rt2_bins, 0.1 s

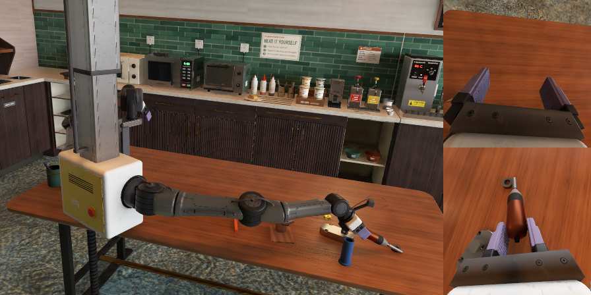R 561 -877 104, 50 -53 -68, -73 -68 0, 36. L 546 383 319, 56 15 -82, 26 -97 0, 94. Base. Camera -826 -1171 867, 77 55 -33, 60 -80 6

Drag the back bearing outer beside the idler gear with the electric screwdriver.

0 129 130 128 128 127 131 255 128 128 128 128 128 128 0 128 128 128
